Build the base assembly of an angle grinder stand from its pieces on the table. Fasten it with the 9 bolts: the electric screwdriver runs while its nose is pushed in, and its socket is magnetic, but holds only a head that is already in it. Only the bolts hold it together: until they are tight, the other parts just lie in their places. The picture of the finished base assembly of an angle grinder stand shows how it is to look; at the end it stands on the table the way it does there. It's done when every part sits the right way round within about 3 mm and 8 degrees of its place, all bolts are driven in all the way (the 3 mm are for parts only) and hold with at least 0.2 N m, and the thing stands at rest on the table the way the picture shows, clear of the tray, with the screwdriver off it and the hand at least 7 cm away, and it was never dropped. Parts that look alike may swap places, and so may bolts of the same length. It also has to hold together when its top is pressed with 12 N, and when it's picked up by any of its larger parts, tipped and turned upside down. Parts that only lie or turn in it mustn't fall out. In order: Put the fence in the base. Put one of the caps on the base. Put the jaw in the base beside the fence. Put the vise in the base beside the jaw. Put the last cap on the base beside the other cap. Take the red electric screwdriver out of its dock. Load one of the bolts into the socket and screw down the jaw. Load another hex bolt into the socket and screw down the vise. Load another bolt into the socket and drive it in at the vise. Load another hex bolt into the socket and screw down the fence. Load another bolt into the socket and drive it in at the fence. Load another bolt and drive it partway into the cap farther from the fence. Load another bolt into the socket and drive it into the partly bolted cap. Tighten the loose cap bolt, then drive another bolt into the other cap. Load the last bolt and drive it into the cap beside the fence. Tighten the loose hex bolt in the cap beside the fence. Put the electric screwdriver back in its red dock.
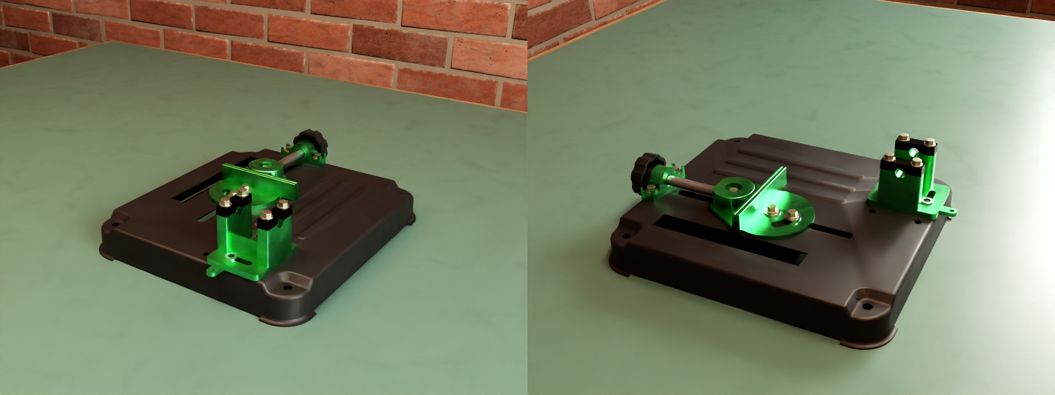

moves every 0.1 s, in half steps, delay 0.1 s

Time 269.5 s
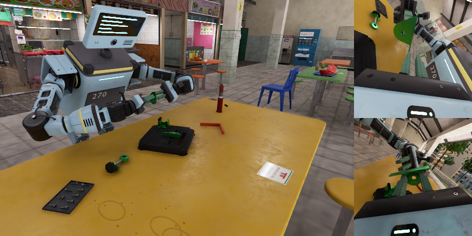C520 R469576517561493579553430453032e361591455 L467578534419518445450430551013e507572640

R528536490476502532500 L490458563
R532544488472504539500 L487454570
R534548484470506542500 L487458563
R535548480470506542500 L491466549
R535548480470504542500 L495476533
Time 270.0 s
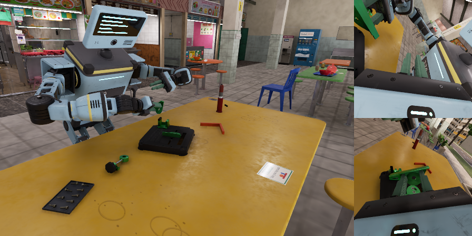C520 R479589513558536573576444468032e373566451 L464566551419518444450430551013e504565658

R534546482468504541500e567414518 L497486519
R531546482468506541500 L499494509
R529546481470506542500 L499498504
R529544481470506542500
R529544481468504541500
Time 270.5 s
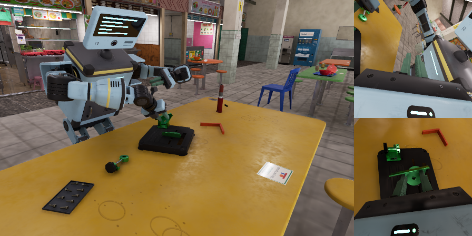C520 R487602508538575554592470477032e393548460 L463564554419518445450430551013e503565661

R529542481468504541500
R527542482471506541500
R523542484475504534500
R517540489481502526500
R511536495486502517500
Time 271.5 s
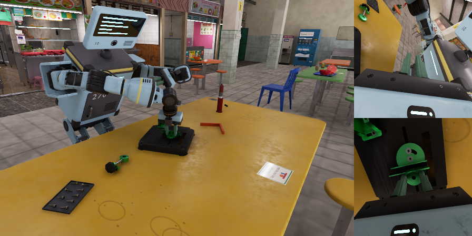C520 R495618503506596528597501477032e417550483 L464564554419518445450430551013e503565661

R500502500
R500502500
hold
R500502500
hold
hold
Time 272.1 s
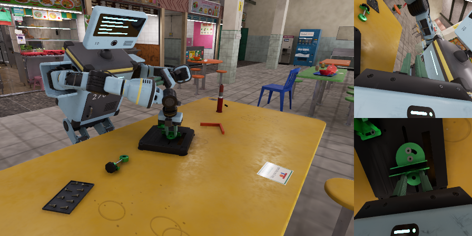C520 R495619503506596528597501477032e417550483 L464564554419518445450430551013e503565661

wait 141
R501502503
R503506507
R503510507
R503510507
R501508506
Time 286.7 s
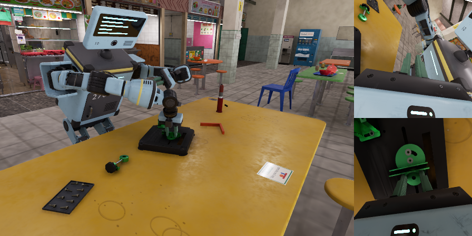C520 R496621504506596528597501477032e417551484 L464564554419518445450430551013e503565661

R501506506
R501504506
R501504506
R501504506
hold
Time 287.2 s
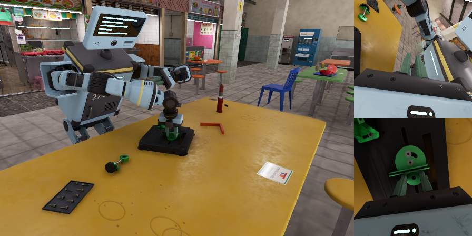C520 R496622505506596527597501477032e418552484 L464564554419518445450430551013e503565661

hold
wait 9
R499500504498500499500
R499502504494500501500
R501504503492500502500e507488514
R501504503489500502500
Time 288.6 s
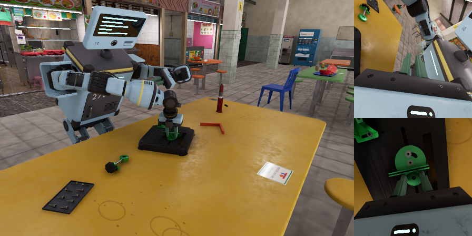C520 R496622506505597524597501477032e418550486 L464564554419518445450430551013e503564661

R501504503491500503500
R501506503493500503500
hold
hold
hold
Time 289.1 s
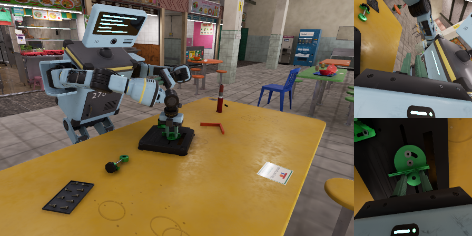C520 R496622506504598518597500477032e420549488 L463564554419518445450430551013e503564661

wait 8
R501504503500500500514
R501504503500500500506
hold
R500496500
R501492498
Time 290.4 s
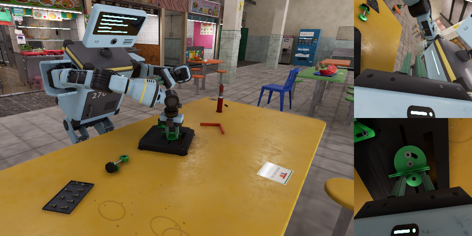C520 R496623506504598518597500477038e420549488 L464564554419518445450430551013e503564661

R501484496
R499476494
R499468494
R498466496
R498472499
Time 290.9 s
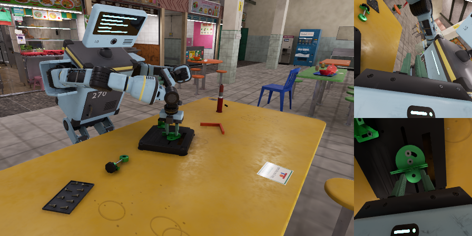C520 R496618505504598518597500477038e419546487 L464564554419518445450430551013e503564661

R498482499
R498490499
hold
hold
hold
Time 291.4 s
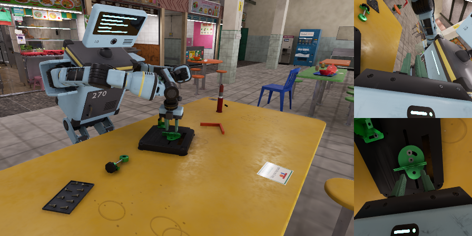C520 R495613505504598518597500477038e418544486 L464564554419518445450430551013e503564661

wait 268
R498500496500500500503
R491500492
R482500481497500501493
R469502467497502501500
R455502456497504501494
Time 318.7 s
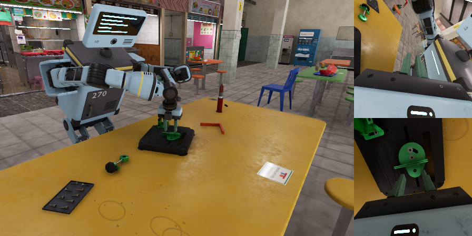C520 R493613502504599517597500477034e415542482 L464564554419518445450430551013e503564661

R443504445497504501500
R436506438497504501495e444476446
R431506435496504502500
R429504434494504501497
R431502435496504499500
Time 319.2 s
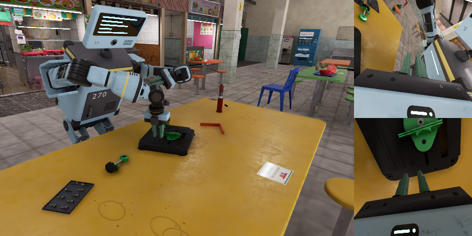C520 R476615485504599513596500473020e399536467 L464564554419518445450430551013e503565661

R429504434496504502500
R428502435496504502500e435486464
R428502435494504501500
R429504436496504502500
R432506436496504502503e431512466
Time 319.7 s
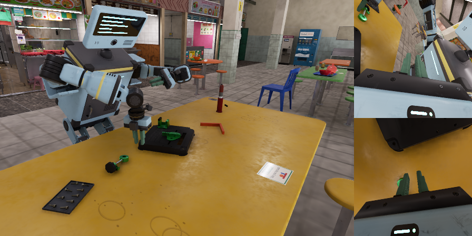C520 R456615467504600508595499469020e380534456 L464564554419518445450430551013e503565661

R434506437496504502500
R441508441497504501495
R449516454497502501500
R467516466
R482518481497500501500
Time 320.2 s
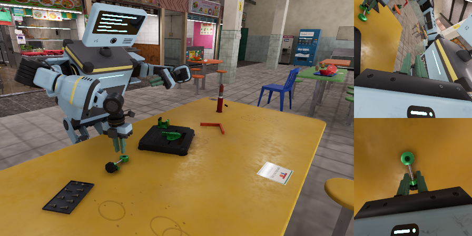C520 R440618452504600505594498466019e365537451 L464564554419518445450430551013e503563661

R491514492e493518496
R498508499
R500504500
R503500499500502500500e501506498
hold
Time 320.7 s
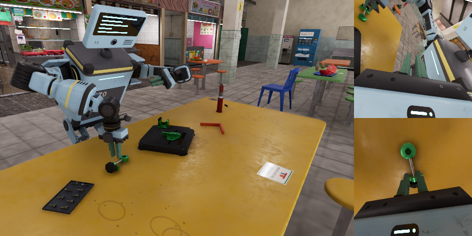C520 R439621450504600505594498466019e364539450 L464564554419518445450430551013e503564661

hold
hold
hold
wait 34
R500502500
R500510500
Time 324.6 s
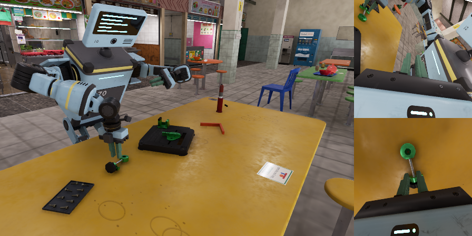C520 R439621450504600505594498465019e364540450 L464564554419518445450430551013e503564661

R499520502499500502500
R499532502
R499536502499500502500
R499532502499500502500
R499524502
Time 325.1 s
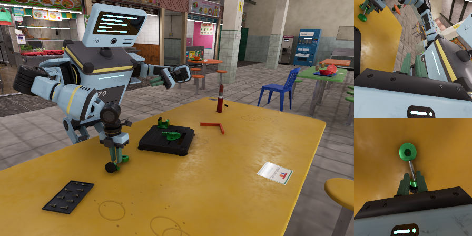C520 R438628451502600504594499465019e366544450 L464564554419518445450430551013e503564661

R500514500
R501506498
hold
hold
R500500500500500500481
hold
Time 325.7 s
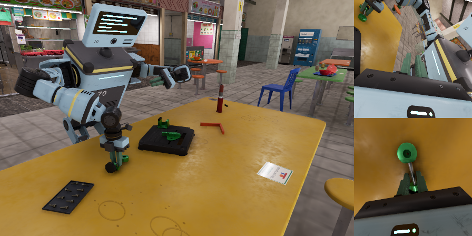C520 R438631451502600504594499465019e367545450 L464564554419518445450430551013e503564661

hold
hold
hold
R500498500
R500494500
R500480500
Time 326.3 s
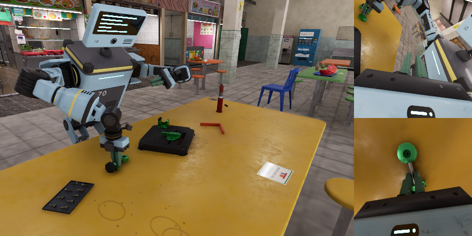C520 R438631451502600504594499465009e367545450 L464564554419518445450430551013e503564661

R500468500
R500460500
R500458500
R499466502
R500478500
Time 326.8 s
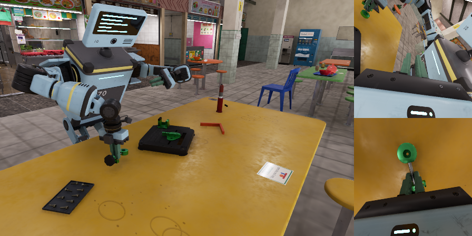C520 R438622451502600504594499465009e365541450 L464564554419518445450430551013e503564661

R500490500
hold
hold
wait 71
R502498501
R507494504
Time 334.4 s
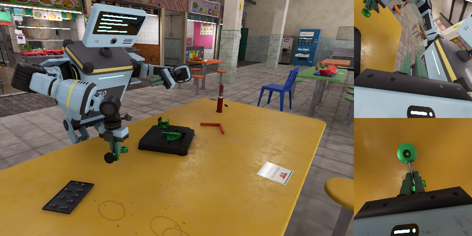C520 R438620451502600504594499465009e364540450 L464564554419518445450430551013e503564661

R517488511e517490507
R530480520503498499500 Le500502500
R543474529504496501500
R558466539504496498500
R562474548506496499500
